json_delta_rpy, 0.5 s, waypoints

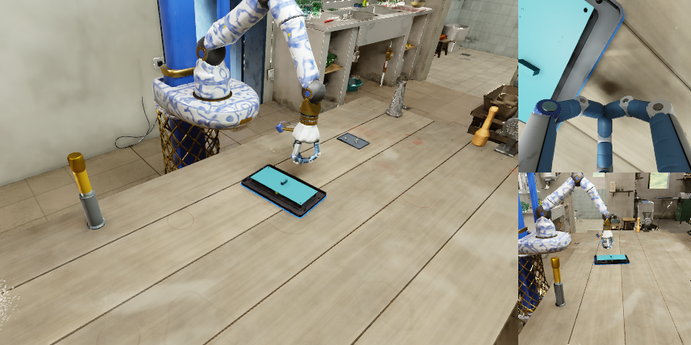R 520 44 48, 2 -9 -100, -17 98 -9, 3, tips 0 -9 132, 7 4 132, -9 5 131. Base. Camera 1141 -741 679, -60 56 -57, 67 75 4

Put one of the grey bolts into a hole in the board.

{"arm": {"position": {"x": -36.4, "y": -101.0, "z": 16.3}, "rotation": {"roll": -16.1, "pitch": -2.3, "yaw": 0.2}, "grip": 0.00, "thumb": {"thumb_x": 0.0, "thumb_y": 0.5, "thumb_z": -0.1}, "index": {"index_x": -1.0, "index_y": -0.6, "index_z": -0.7}, "middle": {"middle_x": 1.4, "middle_y": -1.2, "middle_z": -0.1}}}
